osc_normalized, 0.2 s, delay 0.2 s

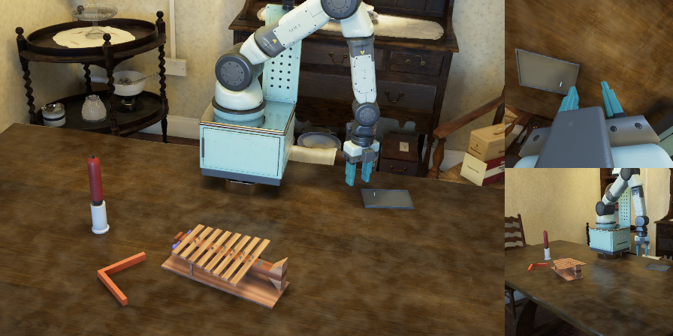R 46 347 88, 2 2 -100, 61 -79 0, 45. Camera 1684 339 1072, -84 -16 -51, -21 98 4

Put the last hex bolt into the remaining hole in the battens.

[-0.137, 0.115, -0.100, 0.009, -0.011, -0.275, 0.11]
